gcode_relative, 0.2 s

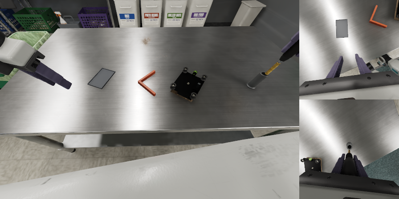R 443 -630 227, -1 -1 -100, -75 -67 1, 34. L 445 247 199, 24 -10 -97, -42 -91 -1, 50. Camera 140 -12 478, 55 -9 -83, -17 -99 0

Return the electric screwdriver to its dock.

T1 G91 G1 X1.8 Y-1.2 Z-0.6 A0.0 B0.0 C0.0 S24.5
